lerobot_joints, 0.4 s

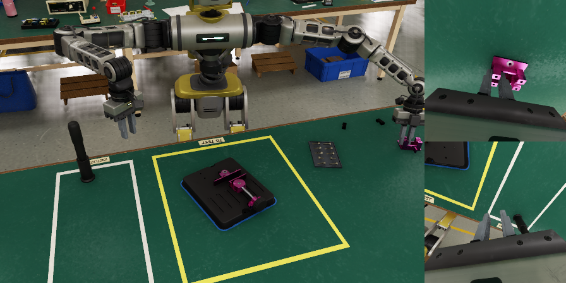R joints 106 59 -101 102 -81 91 -6, 439 -290 203, 0 0 -100, 74 -67 0, 23. L joints 80 79 -118 41 -46 58 115, 349 697 25, 25 -6 -97, 23 97 0, 15. Torso joints 367. Base. Camera 1365 -127 841, -80 8 -60, 10 99 0
{"right_j1.pos": 106.4, "right_j2.pos": 59.2, "right_j3.pos": -101.4, "right_j4.pos": 102.1, "right_j5.pos": -81.2, "right_j6.pos": 91.2, "right_j7.pos": -6.1, "right_grip.pos": 21, "left_j1.pos": 80.3, "left_j2.pos": 79.3, "left_j3.pos": -118.0, "left_j4.pos": 40.9, "left_j5.pos": -46.1, "left_j6.pos": 58.0, "left_j7.pos": 115.1, "left_grip.pos": 13, "t1.pos": 367.0, "forward.pos": 0.0, "left.pos": 0.0, "turn_left.pos": 0.0}

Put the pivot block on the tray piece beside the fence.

{"right_j1.pos": 106.4, "right_j2.pos": 59.3, "right_j3.pos": -101.4, "right_j4.pos": 102.1, "right_j5.pos": -81.2, "right_j6.pos": 91.1, "right_j7.pos": -6.1, "right_grip.pos": 21, "left_j1.pos": 84.2, "left_j2.pos": 81.4, "left_j3.pos": -117.7, "left_j4.pos": 44.2, "left_j5.pos": -51.0, "left_j6.pos": 59.1, "left_j7.pos": 117.9, "left_grip.pos": 0, "t1.pos": 367.0, "forward.pos": 0.0, "left.pos": 0.1, "turn_left.pos": 0.0}
